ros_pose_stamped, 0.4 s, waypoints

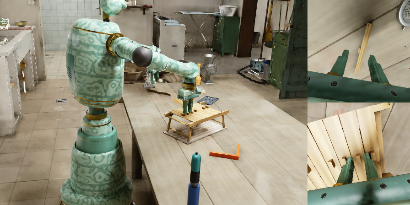R 326 -521 893, 0 0 -100, -96 -26 0, 24. L 468 141 858, 8 6 -99, 82 56 10, 44. Base. Camera -540 -1873 1507, 42 84 -34, 90 -44 2
right_pose: {position: {x: 0.3262, y: -0.5213, z: 0.8927}, orientation: {x: 0.795, y: -0.607, z: -0.001, w: 0.001}}
right_gripper: {position: 0.0237}
left_pose: {position: {x: 0.4678, y: 0.1410, z: 0.8577}, orientation: {x: 0.468, y: 0.882, z: 0.046, w: 0.023}}
left_gripper: {position: 0.0442}
base: {forward: 0.0000, left: 0.0000, turn_left: 0.000}

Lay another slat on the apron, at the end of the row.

right_pose: {position: {x: 0.3332, y: -0.5489, z: 0.9272}, orientation: {x: 0.794, y: -0.607, z: -0.001, w: 0.000}}
right_gripper: {position: 0.0377}
left_pose: {position: {x: 0.4677, y: 0.1411, z: 0.8577}, orientation: {x: 0.468, y: 0.882, z: 0.046, w: 0.023}}
